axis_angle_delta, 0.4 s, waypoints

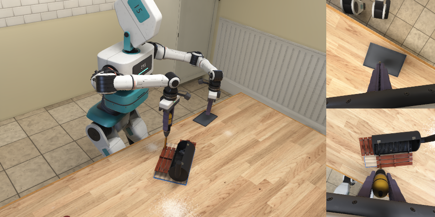R 424 -209 189, -1 0 -100, 0 -100 0, 36. L 498 205 61, -5 -2 -100, -30 95 0, 2. Base. Camera 935 -1310 1094, -37 75 -55, 88 48 6

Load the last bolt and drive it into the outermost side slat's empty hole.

right position: -0.1 0.1 0.6; rotation: 0.59 -0.74 -0.33 0.3; gripper: 2.6
left position: -1.3 -3.1 1.3; rotation: -0.21 0.44 0.88 16.9; gripper: 0.0
base: 0.0 0.0 0.0
